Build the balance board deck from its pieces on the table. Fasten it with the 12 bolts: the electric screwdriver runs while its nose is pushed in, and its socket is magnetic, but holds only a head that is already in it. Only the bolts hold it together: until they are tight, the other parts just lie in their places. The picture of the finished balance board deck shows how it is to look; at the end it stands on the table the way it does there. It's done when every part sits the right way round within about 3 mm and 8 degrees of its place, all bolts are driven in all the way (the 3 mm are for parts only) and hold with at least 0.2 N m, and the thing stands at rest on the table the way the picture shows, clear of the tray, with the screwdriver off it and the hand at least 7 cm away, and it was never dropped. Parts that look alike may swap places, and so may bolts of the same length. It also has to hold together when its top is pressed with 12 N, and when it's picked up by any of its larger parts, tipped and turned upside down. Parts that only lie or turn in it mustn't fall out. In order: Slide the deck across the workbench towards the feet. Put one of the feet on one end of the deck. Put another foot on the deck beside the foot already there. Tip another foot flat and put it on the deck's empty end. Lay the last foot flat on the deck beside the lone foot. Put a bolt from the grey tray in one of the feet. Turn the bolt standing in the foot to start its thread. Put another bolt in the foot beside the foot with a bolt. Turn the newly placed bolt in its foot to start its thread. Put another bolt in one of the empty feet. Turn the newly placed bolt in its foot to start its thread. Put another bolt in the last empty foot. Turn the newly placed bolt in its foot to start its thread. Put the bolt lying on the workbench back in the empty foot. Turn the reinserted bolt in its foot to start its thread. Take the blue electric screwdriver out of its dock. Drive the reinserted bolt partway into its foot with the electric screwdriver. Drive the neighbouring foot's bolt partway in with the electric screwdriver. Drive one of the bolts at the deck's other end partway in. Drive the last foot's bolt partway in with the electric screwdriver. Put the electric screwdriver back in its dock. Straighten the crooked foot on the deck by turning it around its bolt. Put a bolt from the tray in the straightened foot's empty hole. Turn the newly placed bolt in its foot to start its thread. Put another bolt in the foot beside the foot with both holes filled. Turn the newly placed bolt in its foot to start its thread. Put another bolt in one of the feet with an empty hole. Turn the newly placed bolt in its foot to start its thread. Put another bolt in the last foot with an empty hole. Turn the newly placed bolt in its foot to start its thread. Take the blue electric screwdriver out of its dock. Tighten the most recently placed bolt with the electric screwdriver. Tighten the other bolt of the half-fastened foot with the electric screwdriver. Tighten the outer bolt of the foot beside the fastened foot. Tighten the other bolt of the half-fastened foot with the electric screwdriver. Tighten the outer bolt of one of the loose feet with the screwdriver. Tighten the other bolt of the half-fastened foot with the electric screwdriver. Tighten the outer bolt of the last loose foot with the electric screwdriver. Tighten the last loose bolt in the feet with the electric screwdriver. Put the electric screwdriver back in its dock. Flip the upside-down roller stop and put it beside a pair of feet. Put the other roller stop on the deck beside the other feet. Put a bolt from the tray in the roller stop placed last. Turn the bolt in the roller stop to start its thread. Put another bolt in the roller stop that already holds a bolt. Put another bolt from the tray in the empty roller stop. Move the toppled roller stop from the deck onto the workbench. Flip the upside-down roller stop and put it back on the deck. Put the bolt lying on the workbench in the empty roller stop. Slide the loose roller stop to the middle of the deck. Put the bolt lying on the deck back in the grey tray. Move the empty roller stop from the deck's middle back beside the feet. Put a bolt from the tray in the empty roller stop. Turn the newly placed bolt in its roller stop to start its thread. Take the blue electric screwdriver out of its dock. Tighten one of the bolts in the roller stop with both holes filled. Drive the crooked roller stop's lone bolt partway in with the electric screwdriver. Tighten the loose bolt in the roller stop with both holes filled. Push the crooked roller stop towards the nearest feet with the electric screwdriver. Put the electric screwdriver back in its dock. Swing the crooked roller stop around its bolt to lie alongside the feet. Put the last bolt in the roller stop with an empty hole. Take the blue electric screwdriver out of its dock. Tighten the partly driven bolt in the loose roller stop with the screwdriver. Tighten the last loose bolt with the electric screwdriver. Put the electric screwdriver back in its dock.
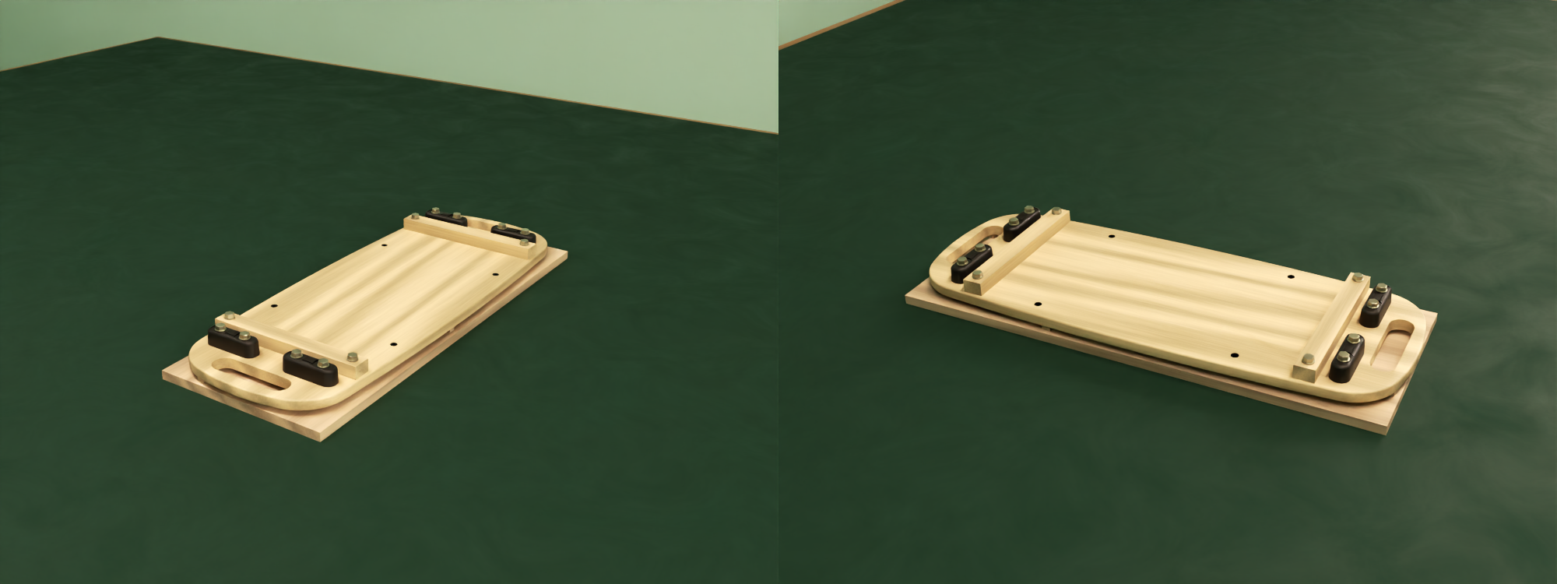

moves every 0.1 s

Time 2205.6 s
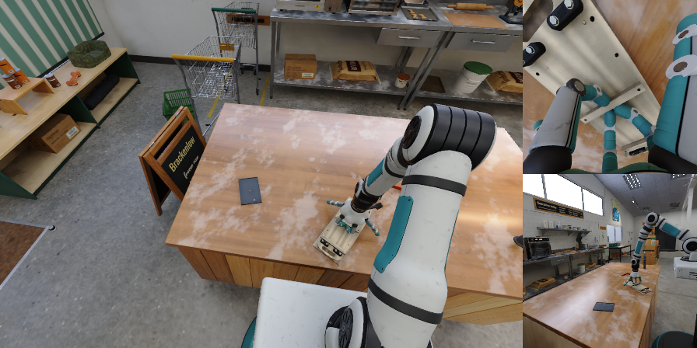C551 R589719359500600500433501425012t500486633i613464629m509512633r492512633l389464631e575562320

Rt500503498i498500502m498498498r502497498l500500499
Rt500504497i494502505m498497497r502497497l503501503
R500499499r502496497l506502505
Rt500504497i494502505l506502505
Ri494502505m498496498l506502505
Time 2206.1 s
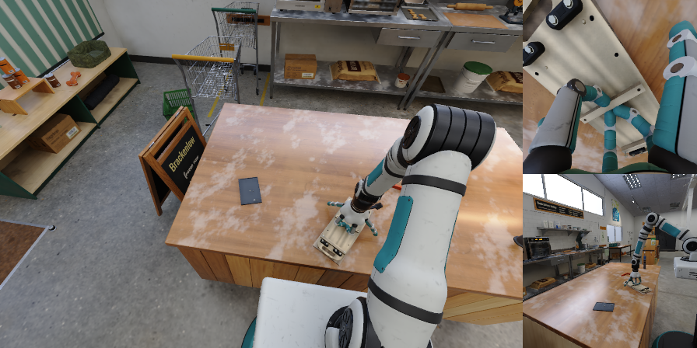C551 R589719358500600500433501425009t500487633i607465634m507511632r493511632l395466636e575562320

Ri494502505l506502504
Ri494502504l504501503
Ri494502504
Ri493502504
Ri493502504l499500499
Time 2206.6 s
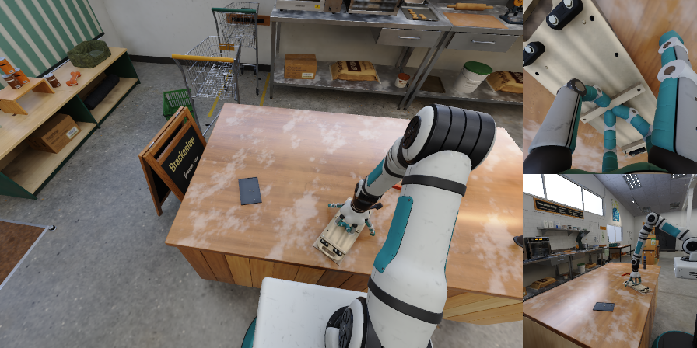C551 R589719359500600500433501425008t500487632i598468640m506510632r493510632l401467640e575562320

Ri493502504
Ri493502503
Rl502501501
Rl504501502
Rl504501503
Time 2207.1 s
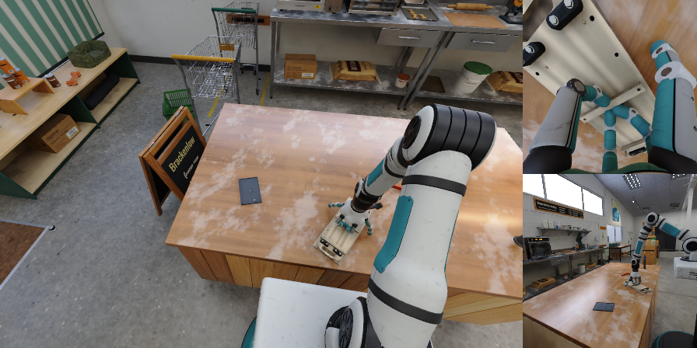C551 R589719359500600501433501425008t500487632i589471645m506510632r493510632l403468641e575562320

R501497500i500500501l504501502
R502489501
R505481505l499500499
R511476511l501500500
R518478520500499500500l503501501
